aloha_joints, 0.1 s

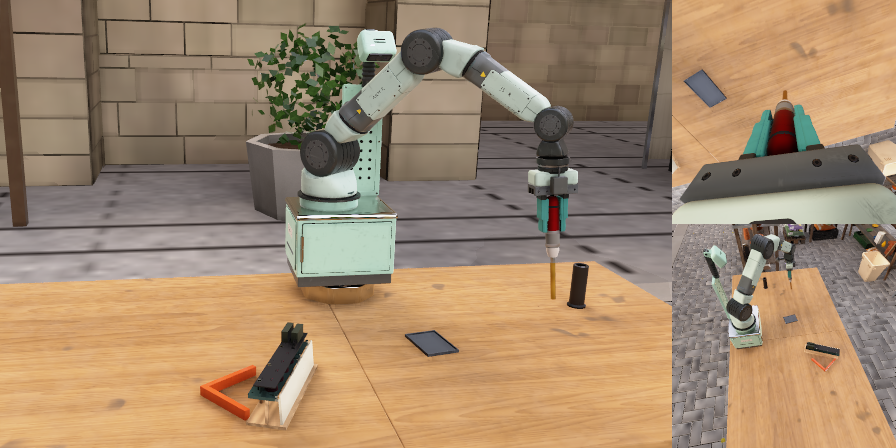R joints -44 39 6 83 -5 53 57, 386 394 280, 6 6 -100, 11 99 7, 30. Camera 1820 -398 693, -94 20 -26, 20 98 3
[-0.765, 0.682, 0.103, 1.446, -0.082, 0.933, 1.003, 0.32]

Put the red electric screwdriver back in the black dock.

[-0.831, 0.727, 0.150, 1.355, -0.101, 1.008, 0.949, 0.00]
